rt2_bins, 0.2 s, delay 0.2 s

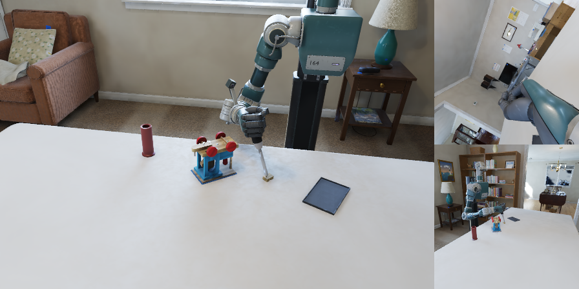R 494 -162 226, 34 91 25, 93 -36 3, 0, tips 35 66 101, 21 41 65, 5 39 66, -10 35 65, -22 30 63. Base. Camera 1397 -190 662, -85 -13 -51, -15 99 1

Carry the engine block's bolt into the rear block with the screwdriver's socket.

0 129 134 127 120 129 128 255 128 127 129 127 128 129 128 128 128 128 128 128 128 128 128 128 128 128
